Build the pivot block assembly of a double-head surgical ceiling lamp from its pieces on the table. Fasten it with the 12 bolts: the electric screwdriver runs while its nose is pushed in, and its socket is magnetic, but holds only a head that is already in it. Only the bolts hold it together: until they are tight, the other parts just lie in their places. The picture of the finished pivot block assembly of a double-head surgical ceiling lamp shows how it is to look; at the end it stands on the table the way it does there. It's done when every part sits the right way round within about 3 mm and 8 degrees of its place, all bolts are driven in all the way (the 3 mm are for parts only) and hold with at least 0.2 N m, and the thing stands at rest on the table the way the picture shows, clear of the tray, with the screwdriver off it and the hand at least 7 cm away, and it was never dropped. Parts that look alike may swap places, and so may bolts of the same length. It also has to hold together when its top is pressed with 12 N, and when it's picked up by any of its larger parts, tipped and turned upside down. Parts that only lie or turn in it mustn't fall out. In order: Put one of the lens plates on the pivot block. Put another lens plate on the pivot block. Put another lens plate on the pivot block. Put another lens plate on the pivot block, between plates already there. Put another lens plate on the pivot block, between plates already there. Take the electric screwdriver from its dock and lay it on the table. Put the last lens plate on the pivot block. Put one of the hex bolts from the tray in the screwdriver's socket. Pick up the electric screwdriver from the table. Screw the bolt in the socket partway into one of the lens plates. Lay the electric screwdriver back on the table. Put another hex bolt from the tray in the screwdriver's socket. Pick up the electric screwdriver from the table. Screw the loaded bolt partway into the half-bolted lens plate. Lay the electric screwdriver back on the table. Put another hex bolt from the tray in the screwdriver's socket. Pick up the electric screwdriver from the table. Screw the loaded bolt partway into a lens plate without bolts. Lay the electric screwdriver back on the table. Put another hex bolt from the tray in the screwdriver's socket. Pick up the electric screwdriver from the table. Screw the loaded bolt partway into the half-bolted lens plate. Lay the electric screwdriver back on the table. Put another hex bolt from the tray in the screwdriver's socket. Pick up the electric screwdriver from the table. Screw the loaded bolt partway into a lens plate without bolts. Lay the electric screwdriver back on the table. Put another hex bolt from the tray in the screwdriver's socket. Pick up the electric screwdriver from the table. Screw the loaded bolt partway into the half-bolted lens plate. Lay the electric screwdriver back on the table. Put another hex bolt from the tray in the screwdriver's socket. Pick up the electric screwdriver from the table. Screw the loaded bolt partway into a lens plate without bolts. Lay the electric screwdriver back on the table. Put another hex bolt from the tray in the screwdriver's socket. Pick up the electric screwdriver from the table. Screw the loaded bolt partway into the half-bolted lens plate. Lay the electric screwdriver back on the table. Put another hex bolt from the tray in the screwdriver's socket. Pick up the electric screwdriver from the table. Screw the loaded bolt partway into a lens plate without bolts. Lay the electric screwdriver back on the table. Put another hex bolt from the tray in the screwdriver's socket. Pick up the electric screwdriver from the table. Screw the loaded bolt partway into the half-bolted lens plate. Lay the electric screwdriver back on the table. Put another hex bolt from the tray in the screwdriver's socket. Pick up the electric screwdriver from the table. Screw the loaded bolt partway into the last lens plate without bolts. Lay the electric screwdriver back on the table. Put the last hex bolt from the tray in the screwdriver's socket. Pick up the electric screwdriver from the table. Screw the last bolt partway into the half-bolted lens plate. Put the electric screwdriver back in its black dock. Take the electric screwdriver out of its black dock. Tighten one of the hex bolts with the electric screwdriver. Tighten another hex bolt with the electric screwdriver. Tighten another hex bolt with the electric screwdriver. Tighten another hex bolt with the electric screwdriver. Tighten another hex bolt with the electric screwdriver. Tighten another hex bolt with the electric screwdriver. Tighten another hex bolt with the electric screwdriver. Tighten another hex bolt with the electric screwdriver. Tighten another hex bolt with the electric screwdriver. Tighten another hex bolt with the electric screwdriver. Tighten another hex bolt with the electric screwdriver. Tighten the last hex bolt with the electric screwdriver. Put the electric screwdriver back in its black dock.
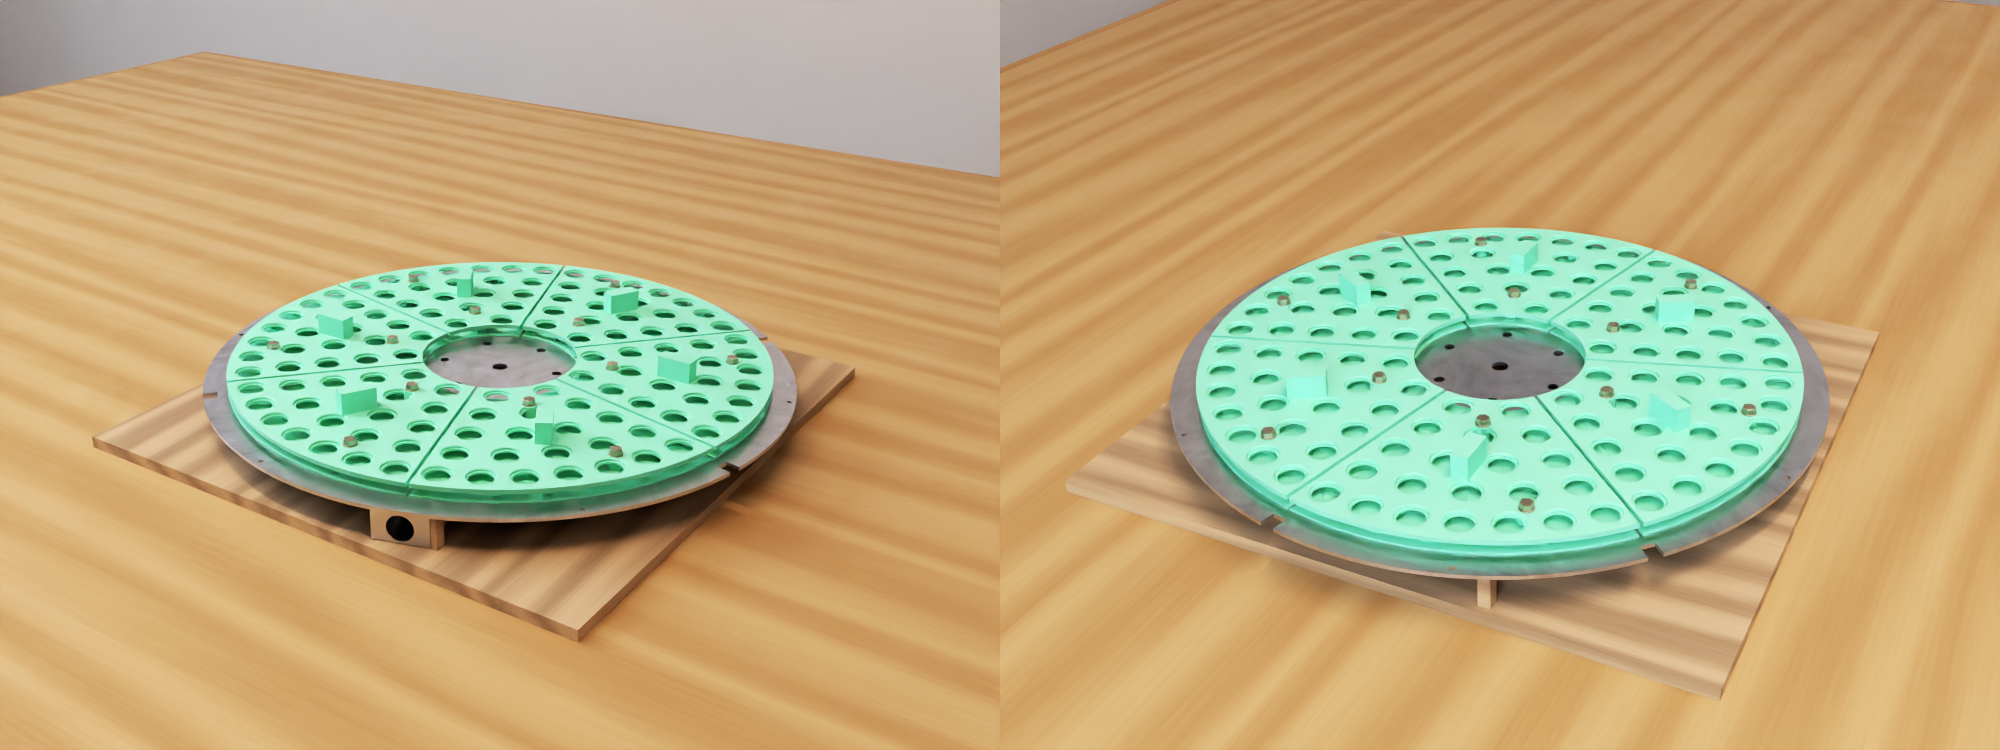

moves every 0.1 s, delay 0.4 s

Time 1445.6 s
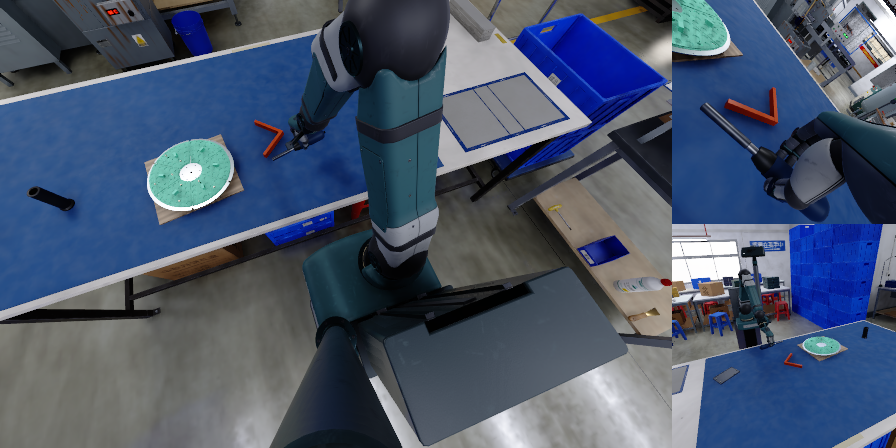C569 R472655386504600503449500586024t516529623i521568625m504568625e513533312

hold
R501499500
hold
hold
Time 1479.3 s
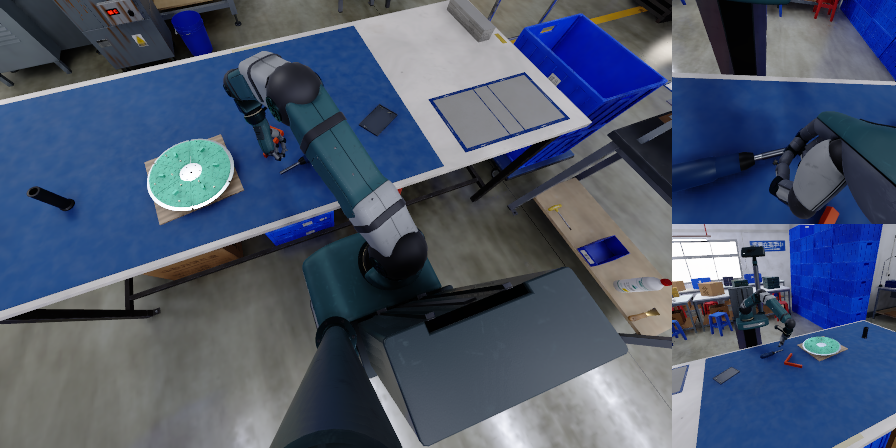C569 R453663384543586527491534406000t518541606i519553606m506545563e482570336

R492522488488485502500
R497528494494492501500
R500527497t501504498
R500521499499499500500
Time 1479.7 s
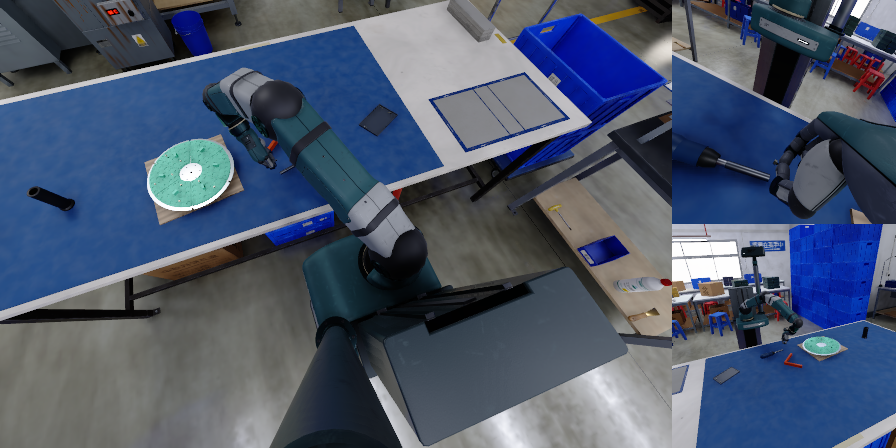C569 R445663372529594516536505407000t518541606i519553606m506545562e474575333

R500512500500500500500
R500505500
hold
hold
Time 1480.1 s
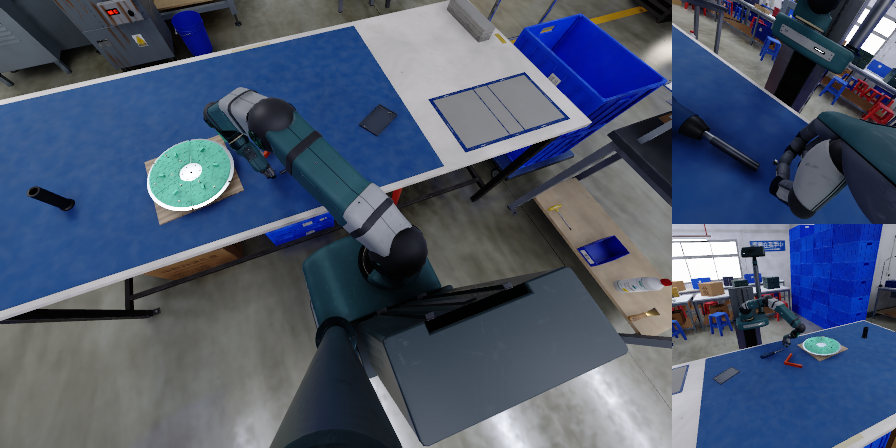C569 R442674368525596509549495413000t518541606i519553606m506545562e470583333

hold
hold
hold
hold
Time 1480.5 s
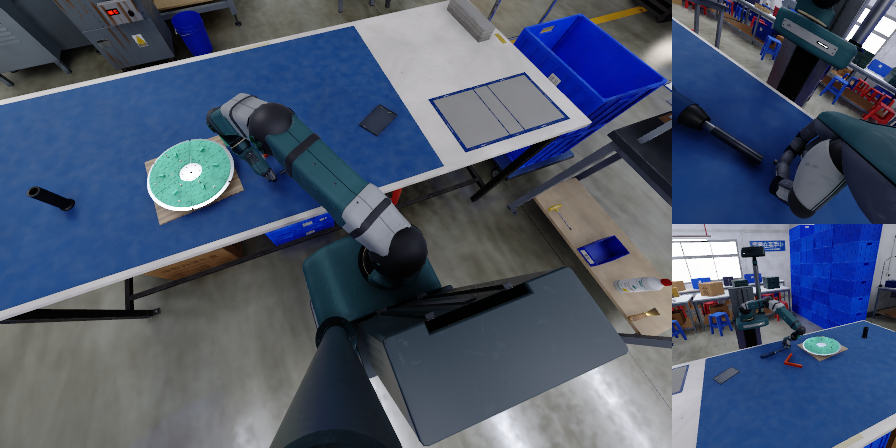C569 R442677368525596509549495413000t518541606i519553606m506545562e470586333

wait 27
Ri500498500
hold
hold
R502501502498500499500t501506496i501496498
R504503504496500497500t501507496
R505505505496501497500i501495498
R505505504497501498500
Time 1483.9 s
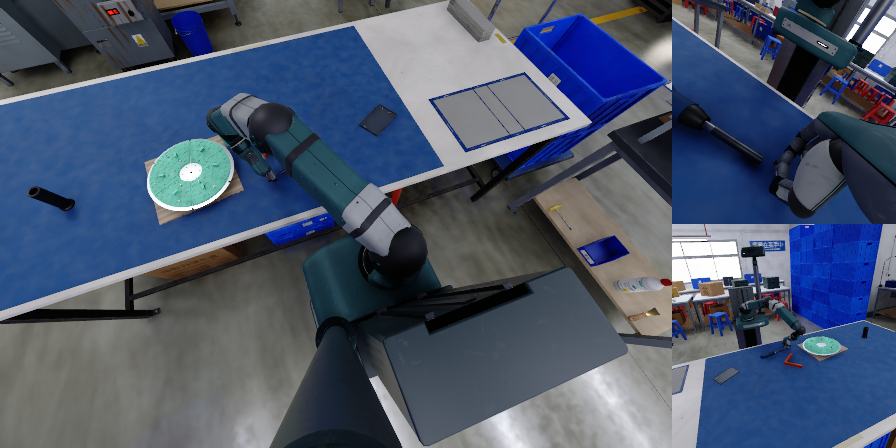C569 R442677368525596509549495413000t518541606i519553607m506545562e470585333

R504503503
R503501502
R502500501
R502500501i501495497
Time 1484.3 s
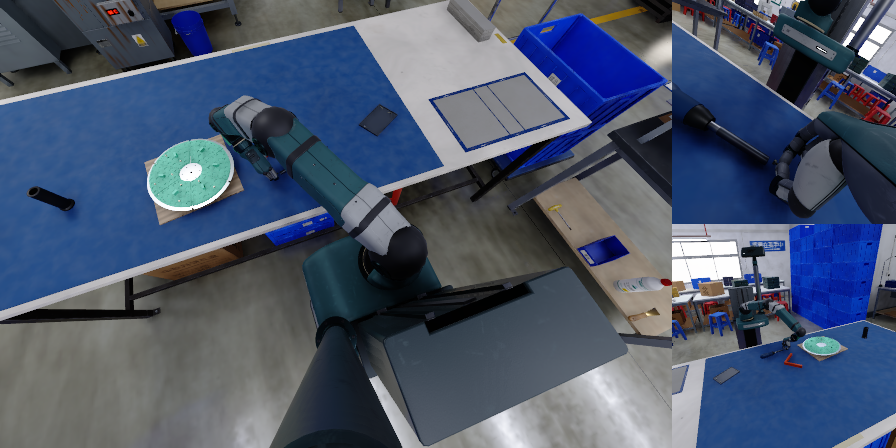C569 R444678369528596505548490413000t518541606i519553607m506545562e470590335

R501500501500500500500
R500500500
hold
hold
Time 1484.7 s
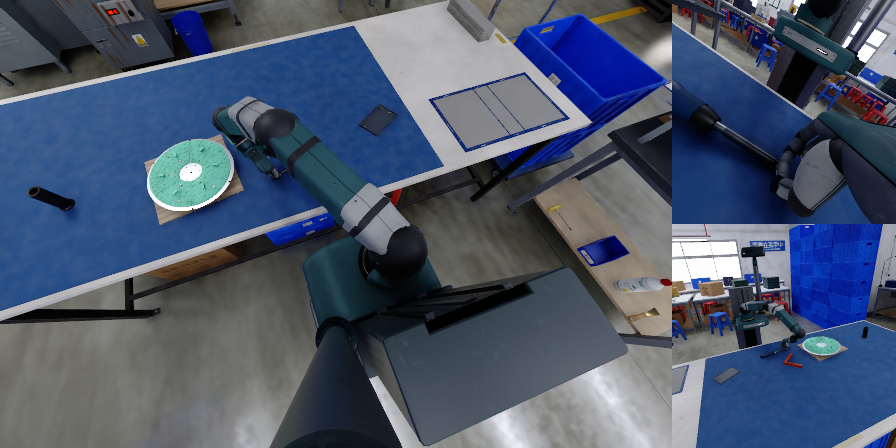C569 R445679370529596503547489413000t518542606i519552607m506545562e470591336

hold
hold
hold
hold
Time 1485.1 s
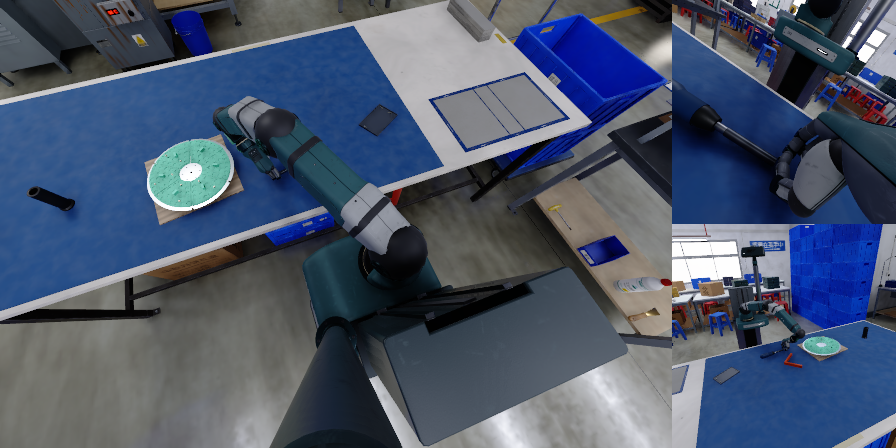C569 R445679370529596503547489413000t519542606i520552607m506545562e470591336

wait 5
Rt500506497
Rt500502498i500499499m500499504
R500499500t499497500i499504501m500500507
Rt499494500i498507501m500499510
Rt499494501m500499508
Rm500499504
Rm500500502
hold
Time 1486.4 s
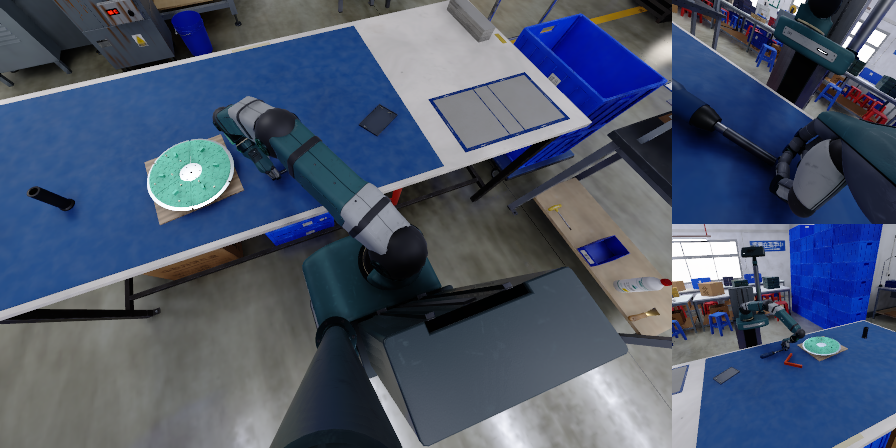C569 R445679370529596503547489413000t518542606i520552607m506544566e470591336

hold
R498500499
R497500498
R495499497500499500500
R495497497500499500500
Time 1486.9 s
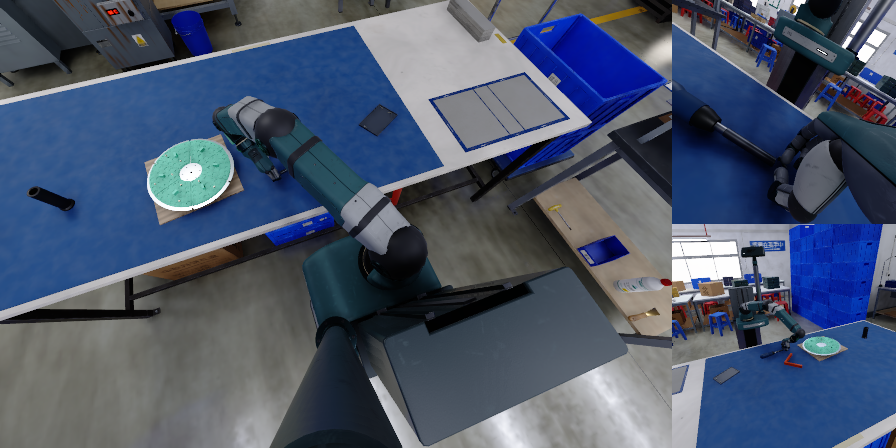C569 R445679370529596503547489413000t517536607i518559608m506543574e470591336

R495493497500499500500
R496488497500499500500
R498484499
R499485500
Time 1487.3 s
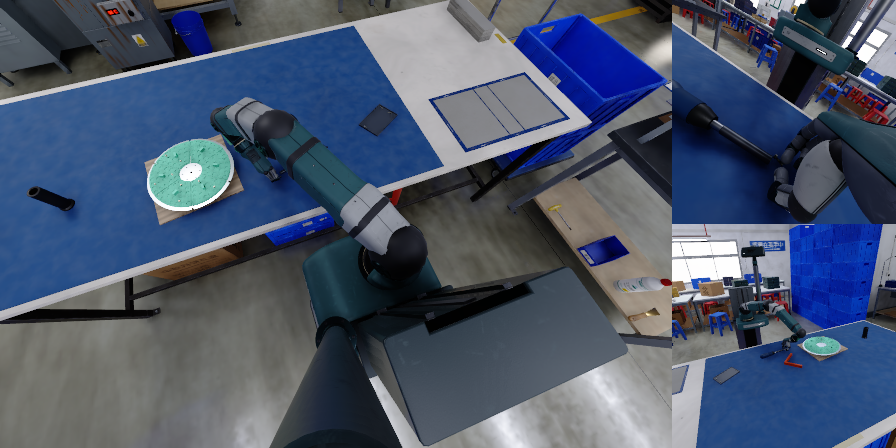C569 R444678369529596504548489413000t517536607i518559608m506543574e470591336

R500491501
hold
hold
hold
